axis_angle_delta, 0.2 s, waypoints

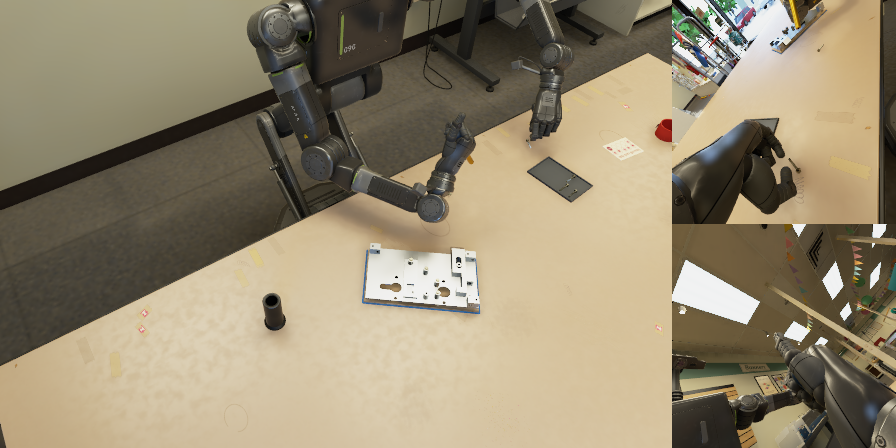R 374 42 256, -87 29 40, 49 64 60, 0, tips 67 94 79, 21 38 75, 5 33 71, -11 28 66, -28 40 74. L 383 403 30, 0 0 -100, -71 71 0, 6, tips 18 -32 107, 18 -62 108, 6 -43 74, -10 -40 66, -21 -39 60. Base. Camera 1072 -720 1057, -54 35 -77, 54 84 0

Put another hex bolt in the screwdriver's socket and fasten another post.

right position: 0.0 0.0 0.1; rotation: 0.31 -0.95 0.03 0.3; thumb: -0.2 0.1 0.1; index: 0.0 0.1 -0.4; middle: 0.0 0.1 -0.6; ring: 0.0 0.3 -0.5; little: 0.0 0.1 -0.3
left position: 0.1 -0.1 -0.1; rotation: -0.01 0.00 -1.00 9.8; gripper: 0.5; thumb: 0.0 0.0 0.0; index: 0.0 0.0 0.0; middle: 0.0 0.0 0.0; ring: 0.0 0.0 0.0; little: 0.0 0.0 0.0
base: 0.0 0.0 0.0
